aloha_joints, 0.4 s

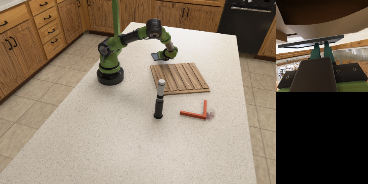R joints 10 56 46 111 16 44 45, 251 326 23, -45 67 -59, -83 -56 0, 14. Camera 465 -930 772, -22 72 -66, 95 30 1
[0.167, 0.983, 0.799, 1.934, 0.281, 0.763, 0.781, 0.15]

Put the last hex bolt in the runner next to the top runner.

[0.165, 0.990, 0.796, 1.931, 0.278, 0.762, 0.778, 0.00]
